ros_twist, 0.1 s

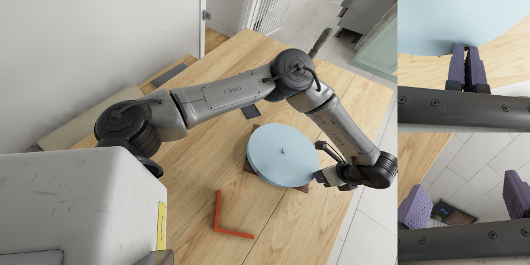R 376 -293 161, 0 0 -100, 100 7 0, 94. L 611 164 65, -3 13 -99, 98 22 0, 5. Base. Camera 166 66 617, 4 49 -87, 100 -8 0

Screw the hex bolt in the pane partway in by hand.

right_twist: {linear: {x: 0.000, y: 0.000, z: 0.000}, angular: {x: 0.00, y: 0.00, z: 0.00}}
right_gripper: {position: 0.094}
left_twist: {linear: {x: 0.011, y: 0.009, z: 0.010}, angular: {x: 0.00, y: 0.00, z: 0.00}}
left_gripper: {position: 0.000}
cmd_vel: {linear: {x: 0.000, y: 0.000}, angular: {z: 0.00}}
